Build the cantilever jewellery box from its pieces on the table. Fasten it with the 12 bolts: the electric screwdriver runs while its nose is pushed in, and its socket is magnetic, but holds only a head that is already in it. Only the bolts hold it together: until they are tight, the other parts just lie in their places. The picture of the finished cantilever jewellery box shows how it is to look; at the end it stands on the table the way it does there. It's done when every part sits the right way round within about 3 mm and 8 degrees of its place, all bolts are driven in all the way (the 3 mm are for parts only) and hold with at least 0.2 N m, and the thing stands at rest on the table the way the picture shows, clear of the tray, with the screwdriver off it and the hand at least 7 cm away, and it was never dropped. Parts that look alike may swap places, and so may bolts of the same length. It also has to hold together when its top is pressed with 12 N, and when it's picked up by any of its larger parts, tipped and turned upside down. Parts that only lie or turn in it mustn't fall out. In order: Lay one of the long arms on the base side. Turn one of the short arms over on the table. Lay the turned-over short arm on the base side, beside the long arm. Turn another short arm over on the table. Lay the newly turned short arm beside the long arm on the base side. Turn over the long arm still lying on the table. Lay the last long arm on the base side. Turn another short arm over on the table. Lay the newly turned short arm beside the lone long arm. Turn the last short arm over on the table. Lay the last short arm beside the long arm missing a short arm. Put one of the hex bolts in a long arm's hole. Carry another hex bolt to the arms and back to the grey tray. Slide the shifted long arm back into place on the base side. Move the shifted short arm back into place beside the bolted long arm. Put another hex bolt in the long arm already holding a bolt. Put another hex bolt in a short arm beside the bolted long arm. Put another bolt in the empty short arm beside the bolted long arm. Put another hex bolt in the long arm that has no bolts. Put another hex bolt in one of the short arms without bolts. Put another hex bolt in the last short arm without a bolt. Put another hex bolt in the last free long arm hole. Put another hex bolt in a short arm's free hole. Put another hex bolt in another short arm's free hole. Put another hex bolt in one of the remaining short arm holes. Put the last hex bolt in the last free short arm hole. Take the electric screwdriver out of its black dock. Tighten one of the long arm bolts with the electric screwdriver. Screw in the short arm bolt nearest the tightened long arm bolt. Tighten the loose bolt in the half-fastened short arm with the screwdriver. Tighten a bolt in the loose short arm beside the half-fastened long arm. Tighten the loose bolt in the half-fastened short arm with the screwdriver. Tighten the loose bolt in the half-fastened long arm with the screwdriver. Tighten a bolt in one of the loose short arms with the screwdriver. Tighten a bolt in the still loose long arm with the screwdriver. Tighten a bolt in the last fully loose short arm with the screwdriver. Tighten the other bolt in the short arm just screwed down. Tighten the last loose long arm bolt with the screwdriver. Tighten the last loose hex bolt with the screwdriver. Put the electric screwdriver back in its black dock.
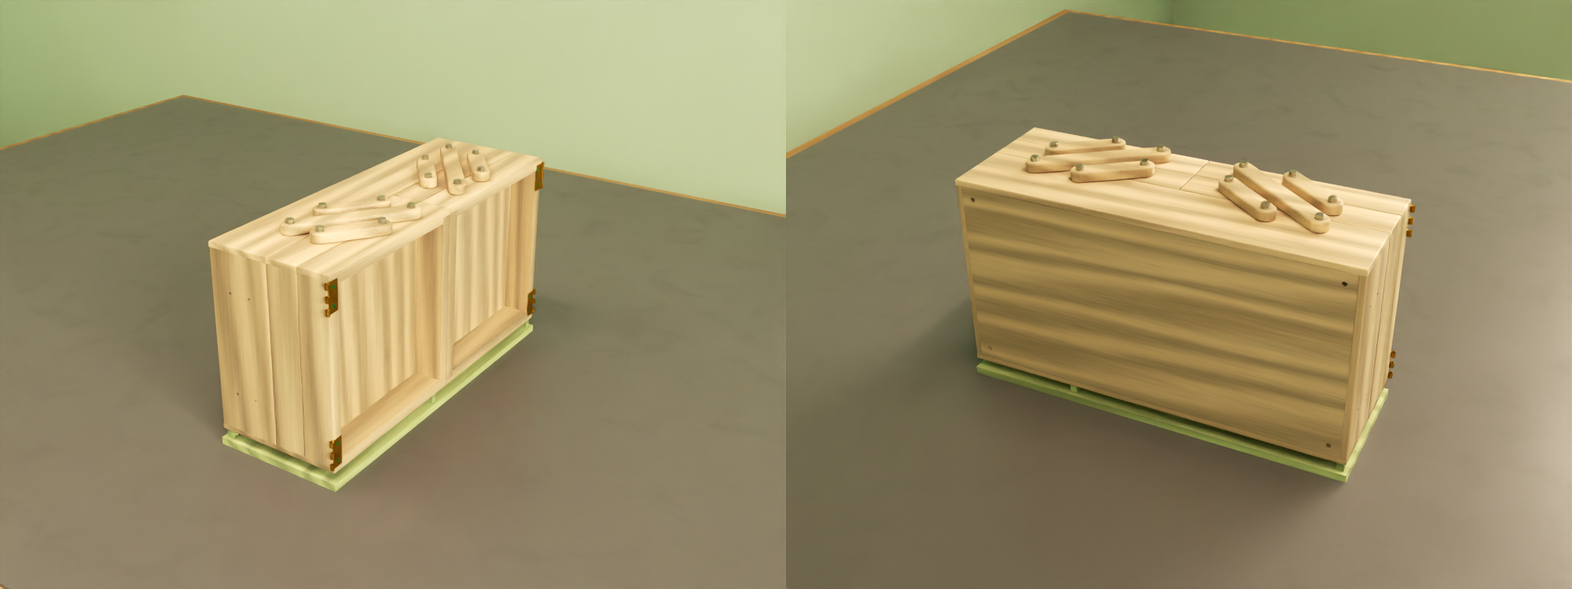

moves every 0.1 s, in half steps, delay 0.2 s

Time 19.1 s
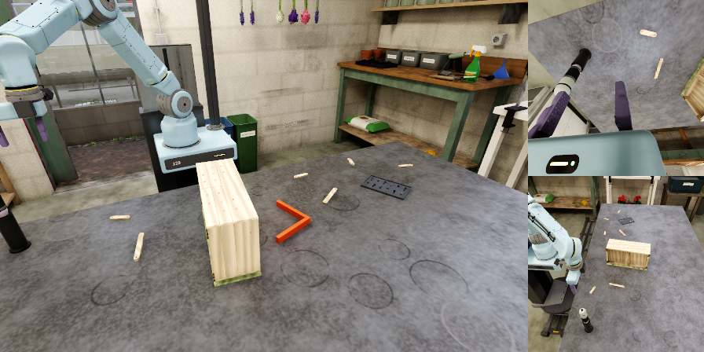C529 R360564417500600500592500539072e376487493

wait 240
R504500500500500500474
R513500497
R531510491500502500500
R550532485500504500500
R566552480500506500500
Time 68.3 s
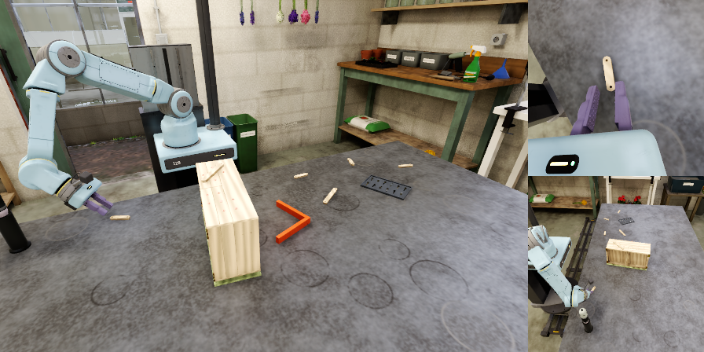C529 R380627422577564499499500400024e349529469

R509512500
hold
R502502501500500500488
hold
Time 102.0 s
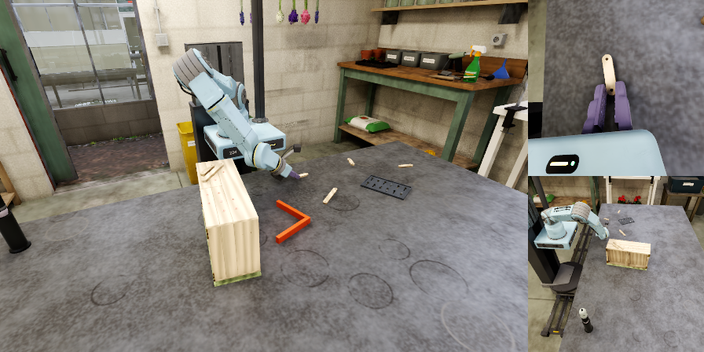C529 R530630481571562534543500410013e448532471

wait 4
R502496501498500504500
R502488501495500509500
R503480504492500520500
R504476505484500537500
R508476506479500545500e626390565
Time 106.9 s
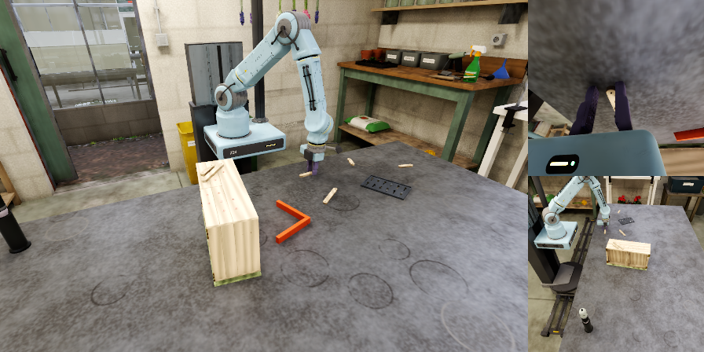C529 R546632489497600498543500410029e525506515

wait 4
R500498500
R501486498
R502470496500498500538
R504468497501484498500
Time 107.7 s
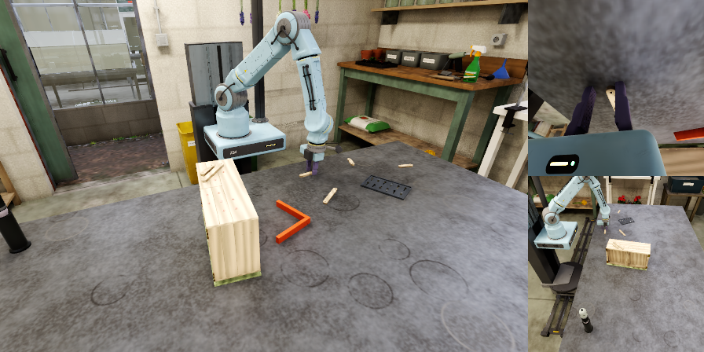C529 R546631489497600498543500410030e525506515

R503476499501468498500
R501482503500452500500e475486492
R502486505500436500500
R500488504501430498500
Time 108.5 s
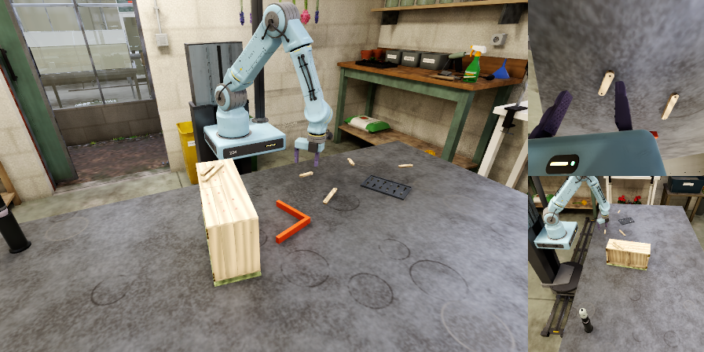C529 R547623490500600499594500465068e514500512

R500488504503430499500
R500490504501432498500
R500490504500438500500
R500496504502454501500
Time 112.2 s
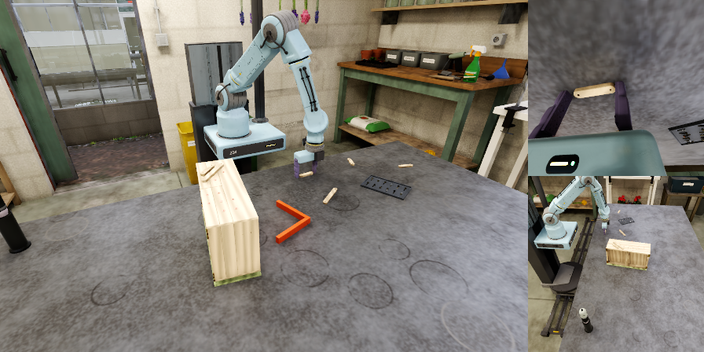C529 R546632491500600500590500543068e514507503

hold
hold
R500500500498500499496
hold
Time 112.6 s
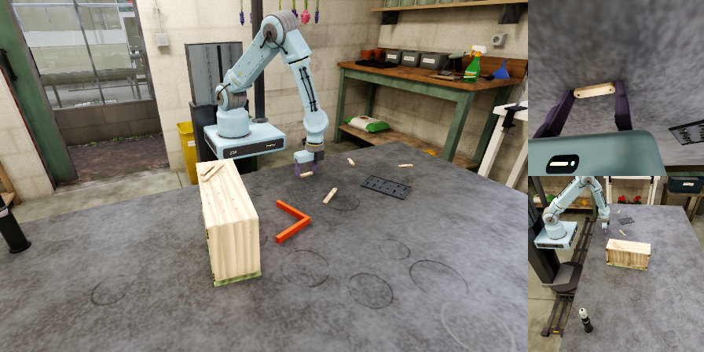C529 R546632491500600500590500543062e514507503

hold
hold
hold
hold
hold
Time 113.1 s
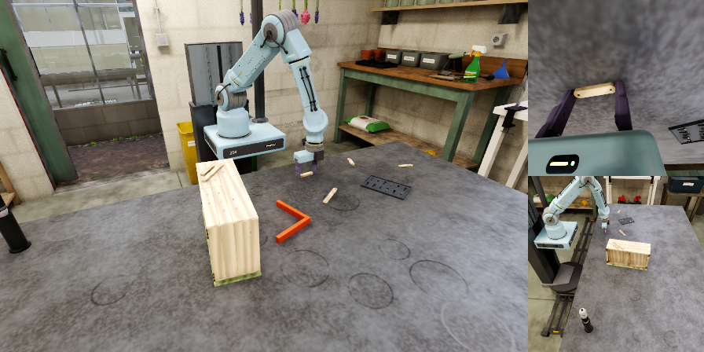C529 R546632491500600499590500543060e514506504

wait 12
R500494500
R500480500
R493460492500506500500e464476500
R481442477500518500500
R469428464502528501500
R463418454502534501500
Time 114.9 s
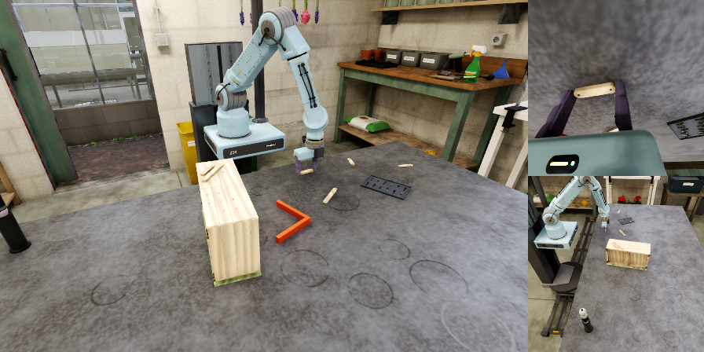C529 R545626490500600499592500540060e507501504

R458416449500536500500
R455418452500536500500
R454420454500538500500
R450420449500540500500
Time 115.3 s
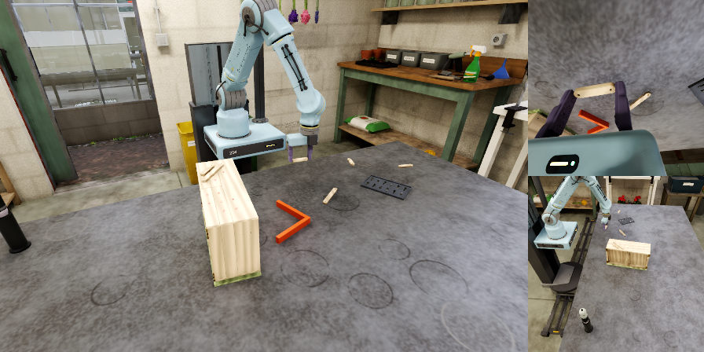C529 R535606479500600500599500512060e493491508

R447424446500542500500
R446428443500544500500
R445436440500546500500
R443442437500548500500
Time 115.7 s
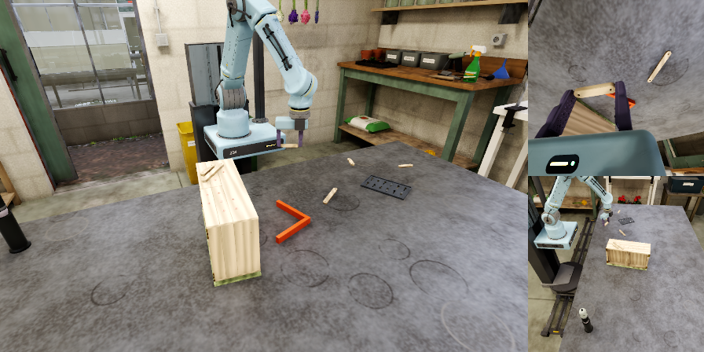C529 R525591469500600500599500484060e483485514

R439450435500550500500
R442462434500552500500
R446476439500550500500
R452490444500544500500
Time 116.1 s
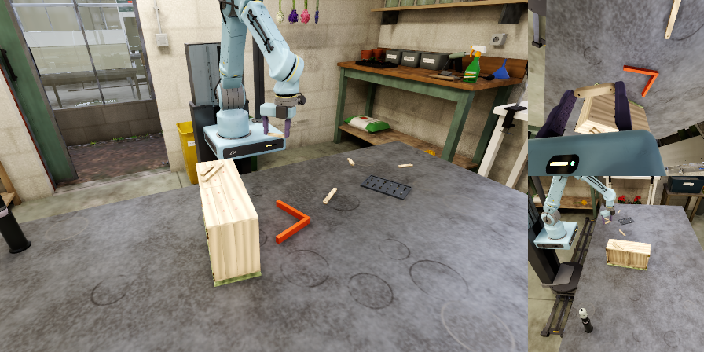C529 R513579455500600500587500450060e478484514

R454498449500540500500
R445504440500546500500e484520465
R437506430500554500500
R431506424500560500500
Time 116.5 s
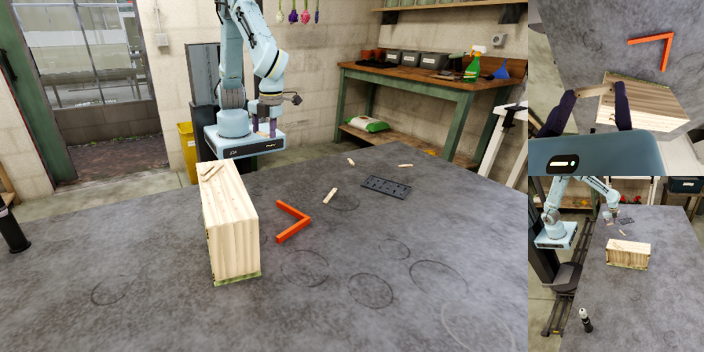C529 R502577443500600500565500424060e476487509

R429504423500560500500
R428506425500558500500
R427508422497560501500
R429510423497560501500
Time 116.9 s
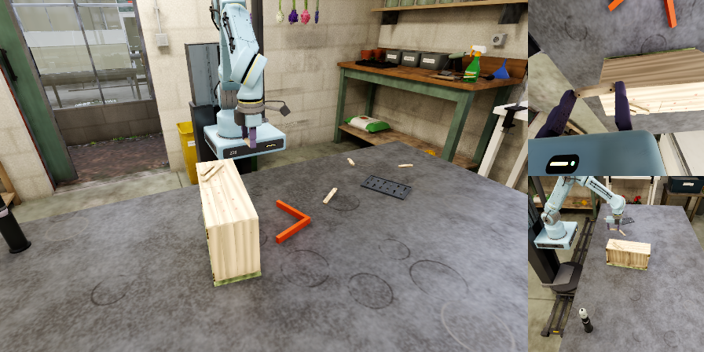C529 R487578427500600501525501403060e473494498

R433508430500558500500
R443510439500550500500
R456512450498540499500
R472518468498524499500
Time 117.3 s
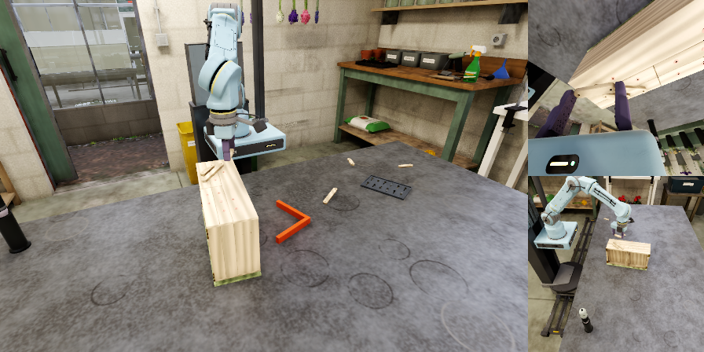C529 R472580411500600501482501402060e471505487

R484520483500512500500
R494516495
R498510499497502501500
hold
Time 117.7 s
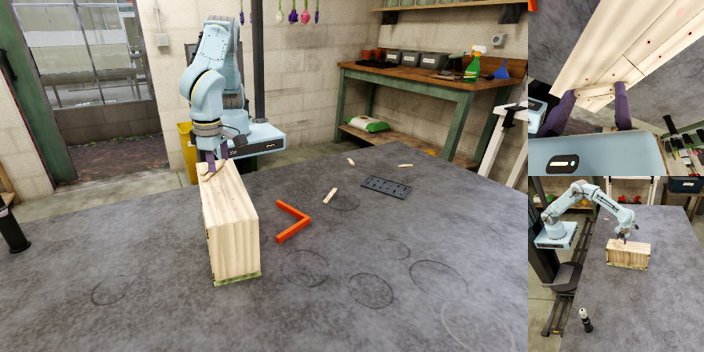C529 R467584405500600501466501406060e470510483

hold
hold
hold
hold
hold
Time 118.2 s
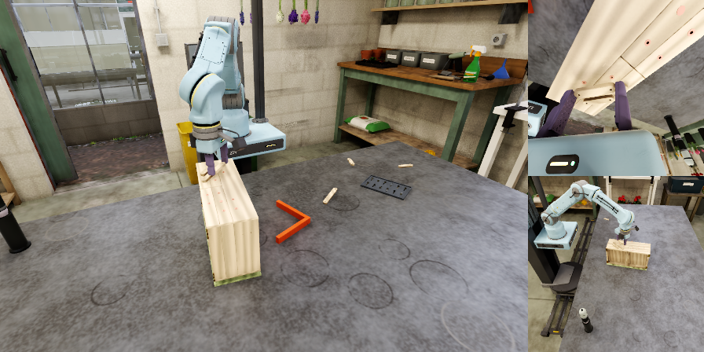C529 R467584405500600499465499406060e470509483

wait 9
R500502500
R500512500502500501500
R500522500
R500522500
R500516500
R498510499
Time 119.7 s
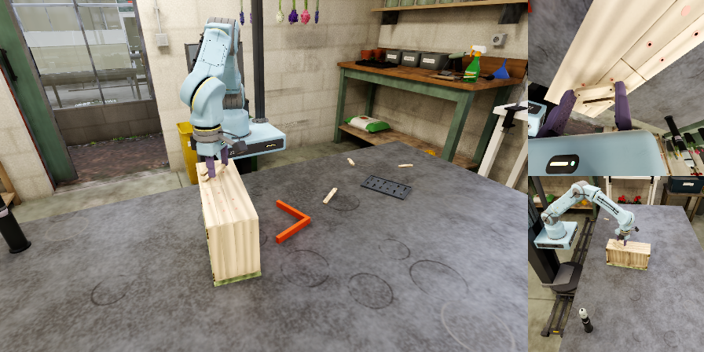C529 R467587405500600500465500406060e470511482

R499508497
hold
R500500500500500500497
hold
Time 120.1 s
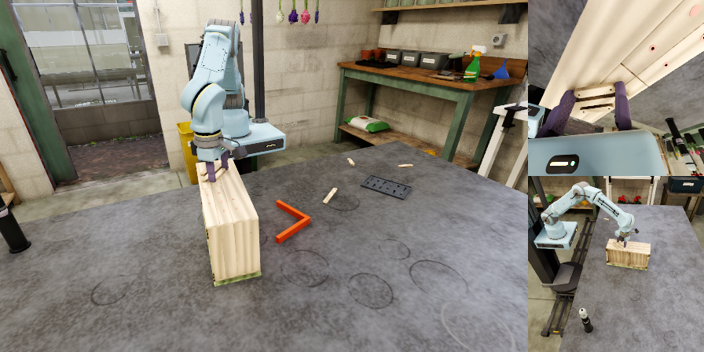C529 R466589405500600500465500406060e470512482

hold
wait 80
R500500500500500500505
hold
hold
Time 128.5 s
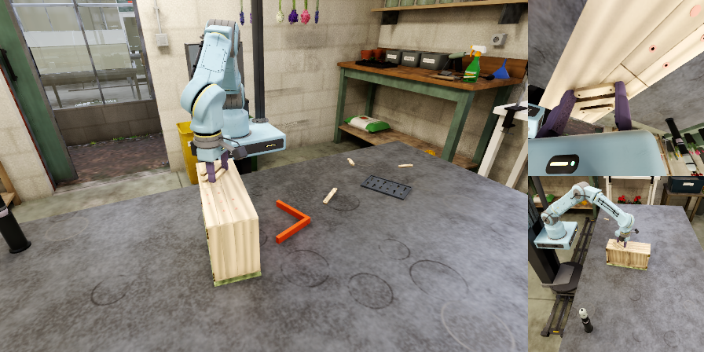C529 R466589405500600500465500406060e470512482

hold
R500496500
R501482498
R503470499500498500503
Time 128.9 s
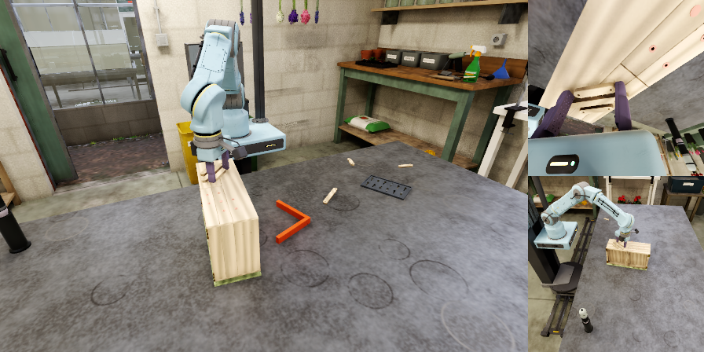C529 R466589405500600500465500406065e470511482

R517472511500488500500e497482514
R534482526500474500500
R554492543500458500500
R572498557500444500500
